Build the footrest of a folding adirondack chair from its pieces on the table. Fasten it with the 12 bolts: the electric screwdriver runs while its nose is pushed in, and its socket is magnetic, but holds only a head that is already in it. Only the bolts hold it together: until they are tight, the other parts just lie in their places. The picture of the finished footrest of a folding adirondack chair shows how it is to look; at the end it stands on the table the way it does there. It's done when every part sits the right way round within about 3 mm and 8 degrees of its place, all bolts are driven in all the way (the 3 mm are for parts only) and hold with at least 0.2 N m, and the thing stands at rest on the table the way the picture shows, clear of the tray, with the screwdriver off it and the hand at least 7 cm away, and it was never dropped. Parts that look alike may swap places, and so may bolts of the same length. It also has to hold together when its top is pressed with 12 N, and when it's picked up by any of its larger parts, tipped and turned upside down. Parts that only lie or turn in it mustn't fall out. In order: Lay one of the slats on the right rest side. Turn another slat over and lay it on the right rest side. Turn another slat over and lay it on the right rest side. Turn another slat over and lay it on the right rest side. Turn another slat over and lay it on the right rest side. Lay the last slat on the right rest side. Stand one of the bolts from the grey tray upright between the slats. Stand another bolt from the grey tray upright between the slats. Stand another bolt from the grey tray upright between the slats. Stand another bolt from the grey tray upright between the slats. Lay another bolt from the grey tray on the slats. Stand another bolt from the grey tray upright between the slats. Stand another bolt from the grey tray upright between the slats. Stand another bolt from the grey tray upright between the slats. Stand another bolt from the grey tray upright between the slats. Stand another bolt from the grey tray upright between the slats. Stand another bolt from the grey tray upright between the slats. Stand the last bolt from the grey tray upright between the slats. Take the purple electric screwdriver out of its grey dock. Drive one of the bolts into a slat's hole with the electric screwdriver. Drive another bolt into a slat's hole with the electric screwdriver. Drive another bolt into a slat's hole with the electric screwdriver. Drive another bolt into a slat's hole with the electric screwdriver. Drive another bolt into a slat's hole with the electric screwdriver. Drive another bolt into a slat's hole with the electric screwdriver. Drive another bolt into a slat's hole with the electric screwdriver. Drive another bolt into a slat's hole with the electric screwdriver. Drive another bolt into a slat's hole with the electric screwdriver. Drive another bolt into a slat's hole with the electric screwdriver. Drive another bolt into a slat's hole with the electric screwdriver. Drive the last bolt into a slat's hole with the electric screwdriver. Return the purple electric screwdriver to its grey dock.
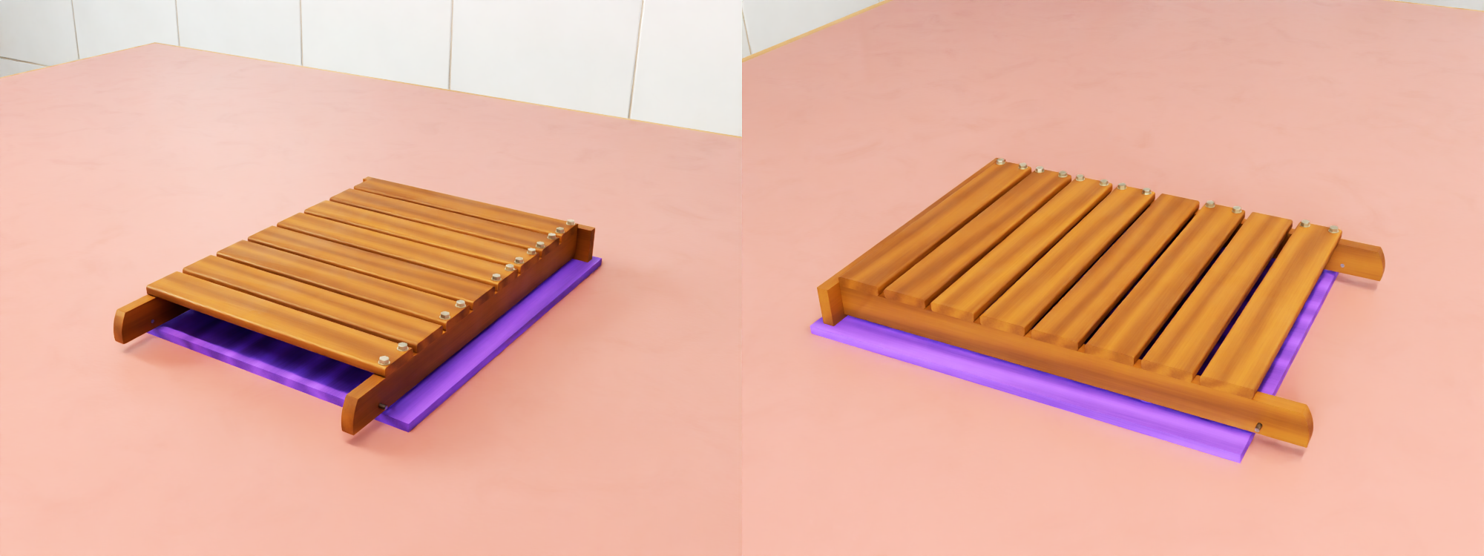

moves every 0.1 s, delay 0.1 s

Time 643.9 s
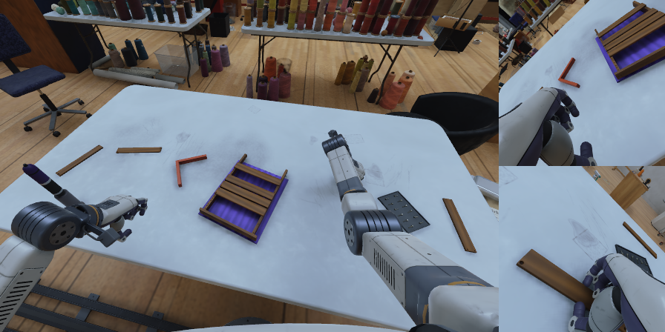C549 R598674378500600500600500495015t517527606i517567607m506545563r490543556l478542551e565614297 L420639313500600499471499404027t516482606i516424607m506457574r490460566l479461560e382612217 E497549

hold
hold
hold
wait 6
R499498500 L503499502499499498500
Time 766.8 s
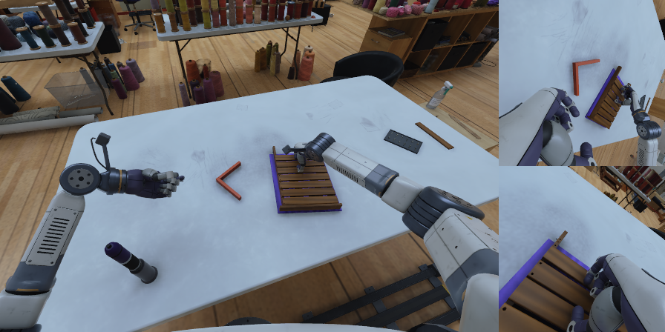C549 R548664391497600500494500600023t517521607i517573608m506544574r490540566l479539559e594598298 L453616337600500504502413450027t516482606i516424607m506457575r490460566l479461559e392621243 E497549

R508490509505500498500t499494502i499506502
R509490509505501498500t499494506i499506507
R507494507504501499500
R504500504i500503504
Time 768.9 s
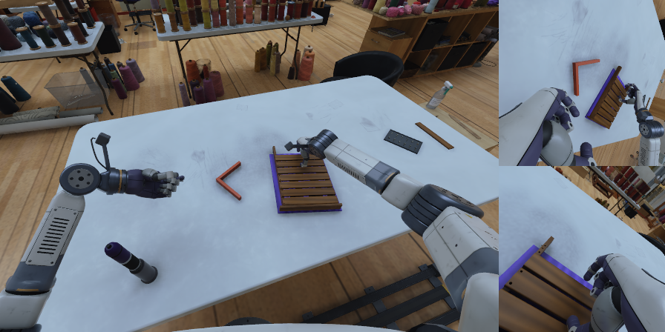C549 R551661397499600507495493600038t515510615i515583615m506544574r490540566l479539559e594598299 L453616337600500504502413450027t516482606i516424607m506457575r490460566l479461559e392621243 E497549

R500497500t501513497i502489500l501500497
Ri501490498m500500497r500500497
Rm500500497r500500497l501501497
Rt500499499i500502499m500500497r500500497
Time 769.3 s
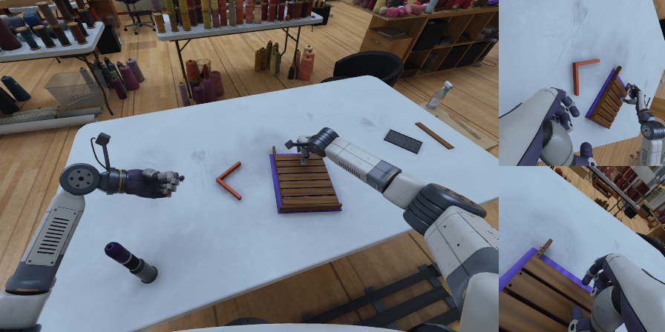C549 R551659397499600507495493600020t516522613i517571613m506544571r490540563l479539557e595597299 L453616337600500504502413450027t516482606i516424607m506457575r490460566l479461559e392621243 E497549

Rt500494496i500504495m500499500r500500499l500500499
Rt500494494i500506495m500500505r500500505l500499504
Rr500501504
Rt500499498i500502499r500501504l500500503
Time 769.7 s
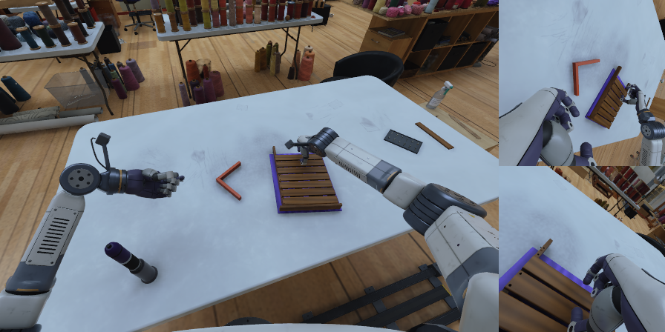C549 R551659397499600507495493600026t516518608i516575608m506543572r490540564l479539557e595597299 L453616337600500504502413450027t516482606i516424607m506457575r490460566l479461559e392621243 E497549

Rr500500502l500500501
hold
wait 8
R501499501
R502497503
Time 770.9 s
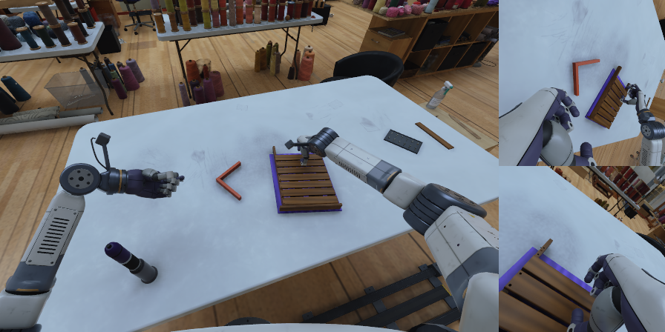C549 R551659397499600507495493600027t516518607i516576607m506544574r490540566l479539559e595597299 L453616337600500504502413450027t516482606i516424607m506457575r490460566l479461559e392621243 E497549

R505492506500500499500e498502500
R509487509e495506499
R515485511500500499500e493509498
R520485511499500499500e492509498
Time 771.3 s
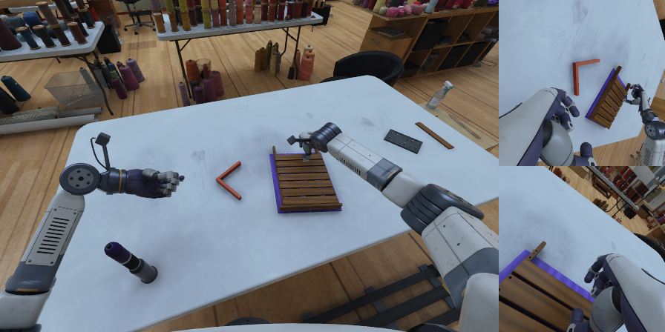C549 R554656399500600507495493600027t516518607i516576607m506544574r490540566l479539559e594598299 L453616337600500504502413450027t516482606i516424607m506457575r490460566l479461559e392621243 E497549

R524486509498500499500e492510498
R526490506497500499500e492511497
R525494502497500500500e492511497
R523498499496500501500e493509496
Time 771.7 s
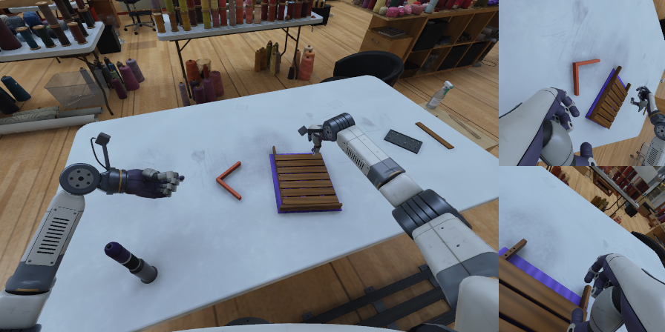C549 R564650402501600503495497600027t516518607i516576607m506544574r490540566l479539559e590602297 L453616337600500504502413450027t516482606i516424607m506457575r490460566l479461559e392621243 E497549

R519499498497500501500e494507497
R513501498
R506501499499500500500
hold
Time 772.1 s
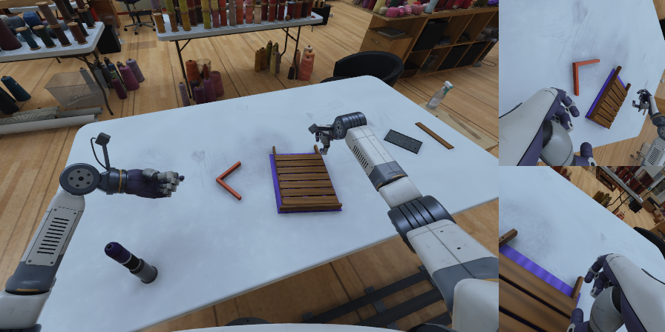C549 R570651402500600500495500600027t516518607i516576607m506544574r490540566l479539559e589604297 L453616337600500504502413450027t516482606i516424607m506457575r490460566l479461559e392621244 E497549

hold
hold
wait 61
R503500496500497500500 L498499500502500502500
R506501490500494500500 L496498500504501504500
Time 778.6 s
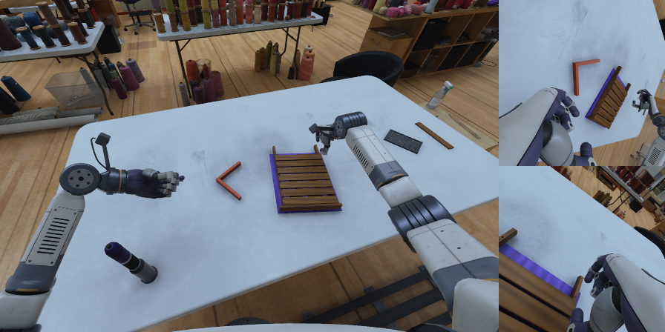C549 R570651402500600500494500600027t516518607i516576607m506544574r490540566l479539559e589604296 L453616337600500504502413450027t516482606i516424607m506457575r490460566l479461559e392621243 E497549

R513502482500488500500 L493495499509503509500
R519503474500483500500 L490493498513505513500
R524502469500478500500 L488491498515506516500
R525502465500476500500 L487490498516506516500
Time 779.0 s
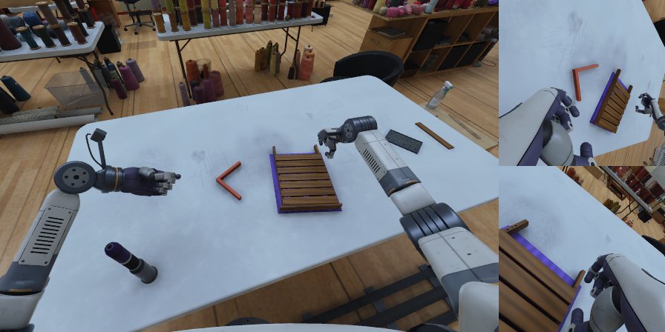C549 R575651394500600500477500597027t516518607i516576607m506544574r490540566l479539559e599605289 L450615336599513500511422439027t516482606i516424607m506457575r490460566l479461559e388618243 E497549

R525502465500475501500 L487489498517507517500
R525503464500476501500 L487490498517507517500
R526503464500476501500 L488489498517507517500
R526504464499475500500 L489490497517506517500
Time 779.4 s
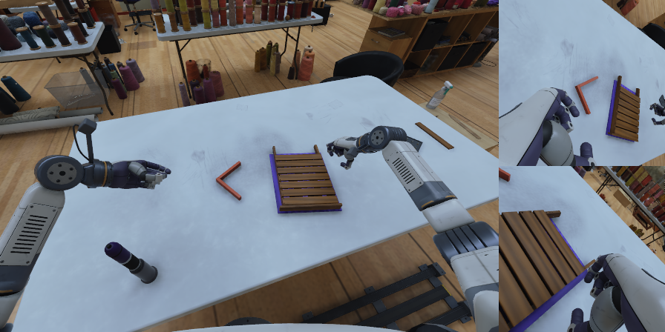C549 R585652380500600501446499584027t516518607i516576607m506544574r490540566l479539559e610604278 L444612335593536497520442421027t516482606i516424607m506457575r490460566l479461559e383613243 E497549

R526504465499475500500 L489491497517506517500
R526504464499475500500 L488491497517506517500
R526503465500476501500 L487491497517507517500
R526503466499476501500 L488491496517507517500
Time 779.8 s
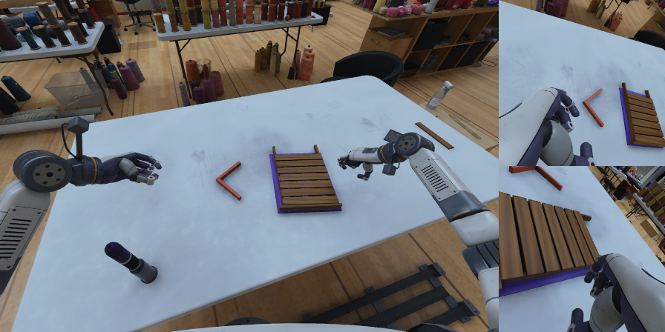C549 R595654366500600501421500562027t516518607i516576607m506544574r490540566l479539559e617601272 L439609334582557501524467409027t516482606i516424607m506457575r490460566l479461559e378609240 E497549

R524503467499476500500 L488491496517506518500
R521502469499478500500 L489491496516506517500
R519502473500482500500 L489491496516506517500
R515501479500486500500 L489491497517507517500
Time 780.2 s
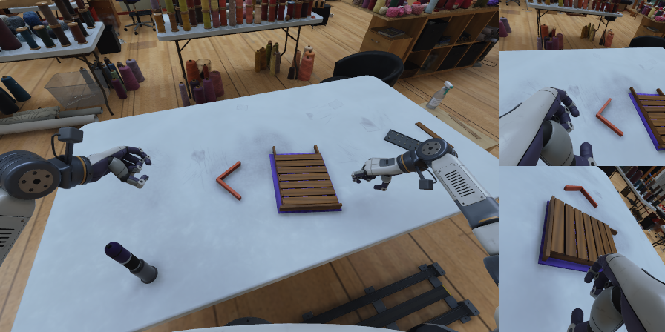C549 R604654353500600501406499535027t516518607i516576607m506544574r490540566l479539559e621599268 L434606333567574509520494402027t516482606i516424607m506457575r490460566l479461559e374605235 E497549

R511501486499490500500 L488492497517507517500
R507501491499493500500 L488492496517507517500
R503502495499496500500 L488493496517506517500
R501501496 L489493496517506517500
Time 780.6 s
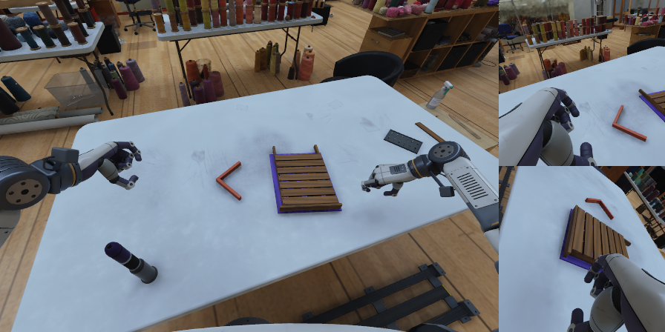C549 R608655348499600501403499523027t516518607i516576607m506544574r490540566l479539559e622598267 L430603332552583520511517402027t516482606i516424607m506457575r490460566l479461559e373602231 E497549

R501500498500499500500 L489492495517506517500
L489492495517507518500
L490493495516506517500
L490495496515506516500
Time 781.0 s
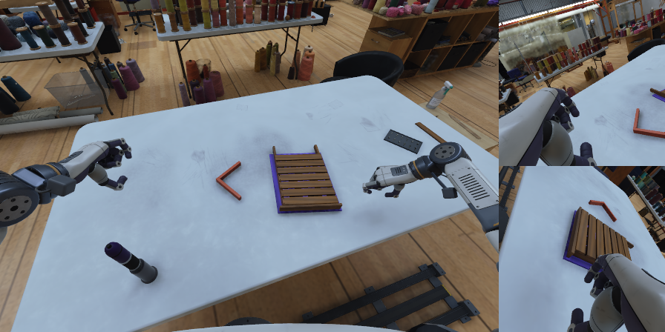C549 R609655347499600501402499521027t516518607i516576607m506544574r490540566l479539559e622598267 L424600331531587539493543410027t516482606i516424607m506457575r490460566l479461559e372600221 E497549

L492496497513505513500
L493496498511504510500
L495497499508503507500
L496498499505502505500
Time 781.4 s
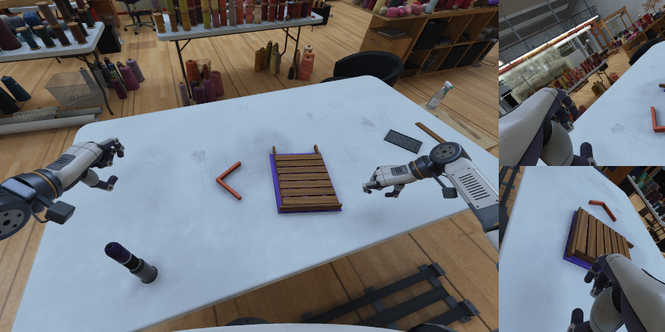C549 R609655347499600500402499521027t516518607i516576607m506544574r490540566l479539559e622598267 L421598330521584551480554418027t516482606i516424607m506457575r490460566l479461559e373600216 E497549

hold
L499500499501501501500
hold
L499500500501500501500
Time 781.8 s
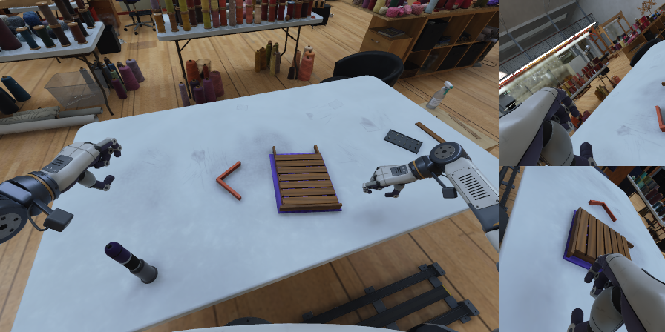C549 R609655347499600500402499521027t516518607i516576607m506544574r490540566l479539559e622598267 L419598330518582554476557422027t516482606i516424607m506457575r490460566l479461559e373599214 E497549

hold
L500500500500500500500
hold
hold
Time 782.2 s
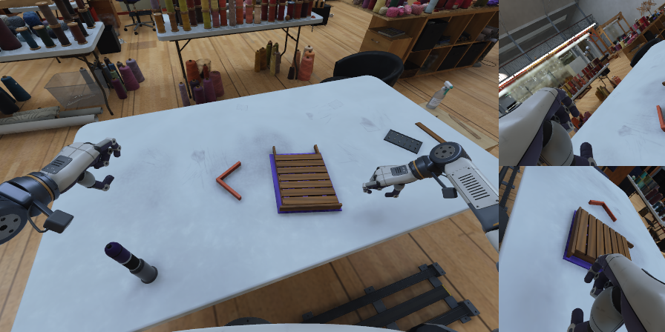C549 R609655347499600500402499521027t516518607i516576607m506544574r490540566l479539559e622598267 L419598330517582555475557422027t516482606i516424607m506457575r490460566l479461559e373599214 E497549

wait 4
B501498501
B502494502
B503488504
B505482507
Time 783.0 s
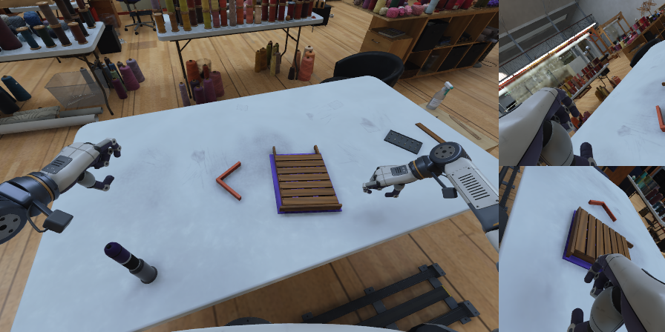C549 R609655347500600500402499521027t516518607i516576607m506544574r490540566l479539559e623598267 L419598330518582554476557422027t516482606i516424607m506457575r490460566l479461559e374599214 E497549

B506477509
B507472511
B508467512
B509462514
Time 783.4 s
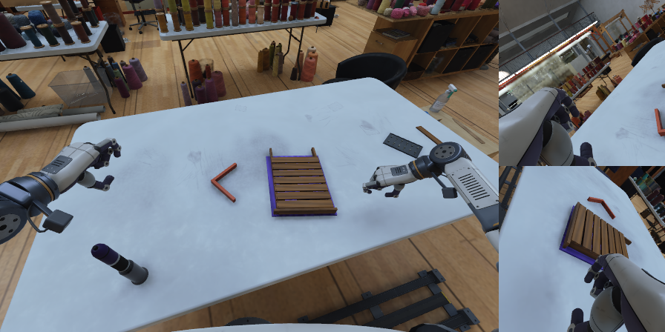C549 R609655347499600500402499521027t516518607i516576607m506544574r490540566l479539559e624598268 L419598330518582555476557422027t516482606i516424607m506457575r490460566l479461559e375599214 E497549

B510458516
B511452518
B511448519
B511444520
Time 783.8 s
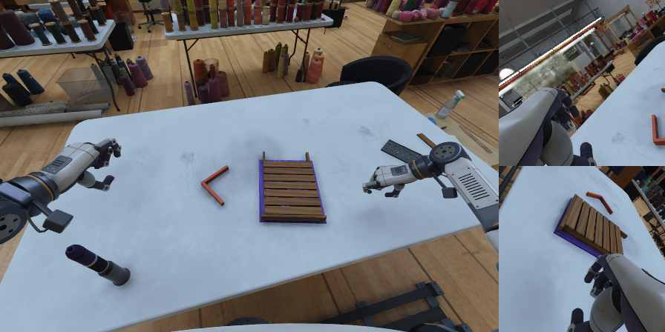C549 R609655347500600500402500521027t516518607i516576607m506544574r490540566l479539559e622598267 L419598330518582555476557422027t516482606i516424607m506457575r490460566l479461559e373599214 E497549

B511441522
B510436524
B509433525
B509430525
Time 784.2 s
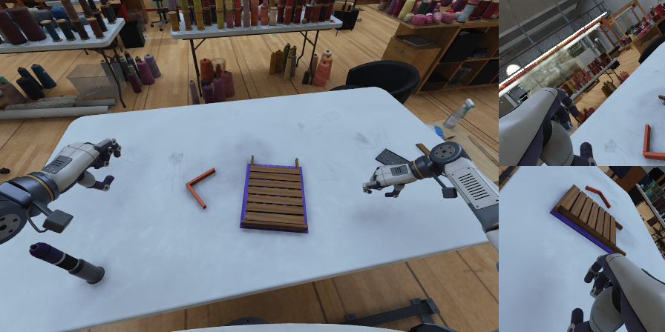C549 R609655347500600500402500521027t516518607i516576607m506544574r490540566l479539559e625598268 L419598330518582554476557422027t516482606i516424607m506457575r490460566l479461559e377599213 E497549

B508428525
R500501501 B507426526
B506426527
B504424528
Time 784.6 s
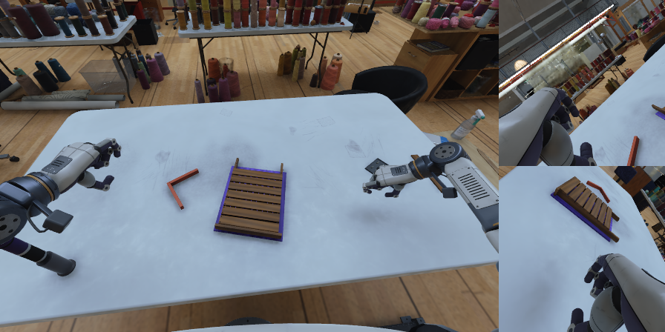C549 R609655347499600500402499521027t516518607i516576607m506544574r490540566l479539559e622598267 L419598330518582555476557422027t516482606i516424607m506457575r490460566l479461559e373599214 E497549

B502424527
B501424527
B499425527
B498426527
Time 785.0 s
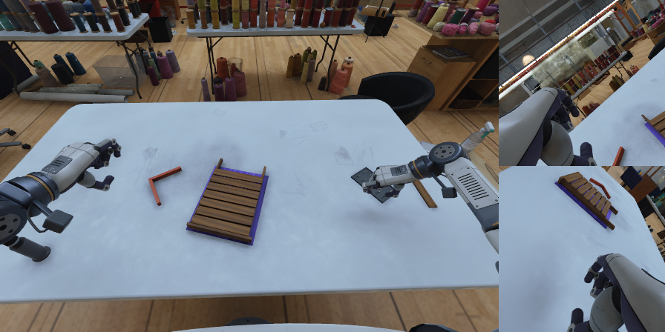C549 R608655347499600500402499521027t516518607i516576607m506544574r490540566l479539559e621598267 L419598330518582555476557422027t516482606i516424607m506457575r490460566l479461559e373599214 E497549

B497427526
B495429525
B494432524
B493436523
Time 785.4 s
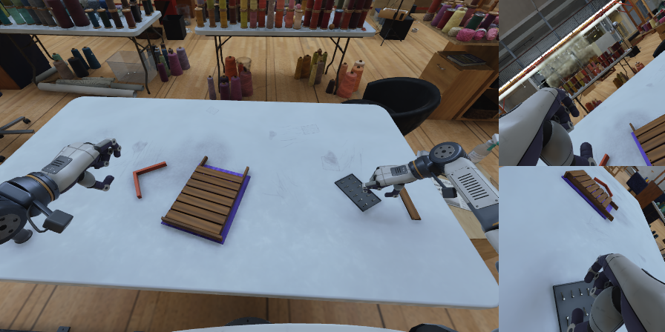C549 R609655347499600500402499521027t516518607i516576607m506544574r490540566l479539559e622598267 L419598330518582554476557422027t516482606i516424607m506457575r490460566l479461559e373599213 E497549

B492439522
B492443521
B492447520
B492451518
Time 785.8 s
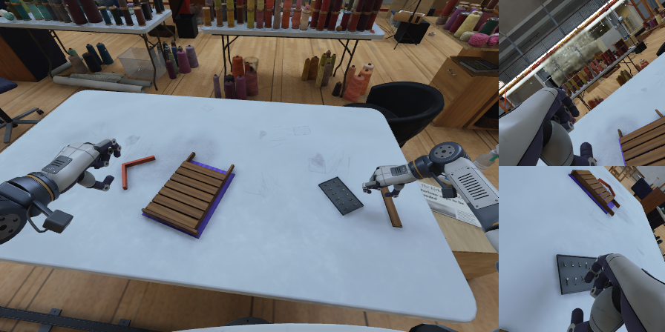C549 R608655347499600500402499521027t516518607i516576607m506544574r490540566l479539559e621598267 L419598330518582555476557422027t516482606i516424607m506457575r490460566l479461559e373599214 E497549

B491455517
B492461515
B493466513
B493470511
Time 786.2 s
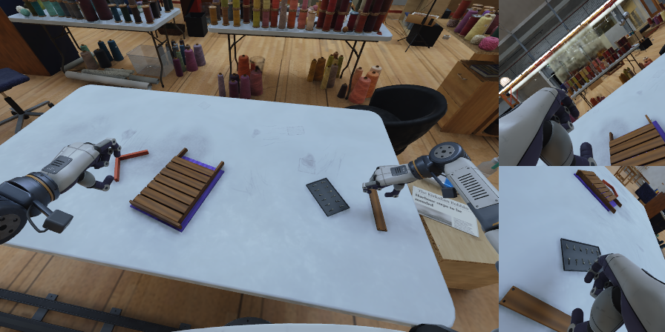C549 R608655348499600500402499521027t516518607i516576607m506544574r490540566l479539559e621598267 L419598330517582555475557422027t516482606i516424607m506457575r490460566l479461559e372599214 E497549

B494476509
B496481507
B497487505
B497492503
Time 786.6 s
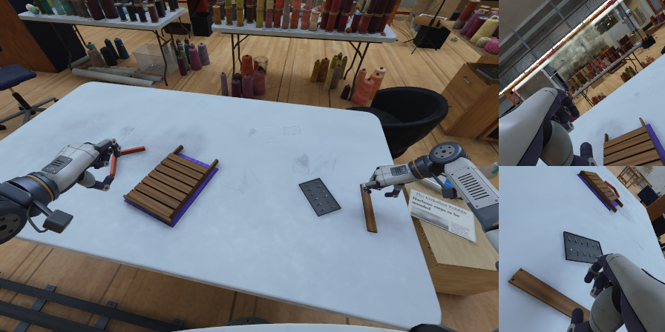C549 R608655347499600500402499521027t516518607i516576607m506544574r490540566l479539559e622598267 L419598330517582555475557422027t516482606i516424607m506457575r490460566l479461559e373599213 E497549

hold
hold
hold
hold
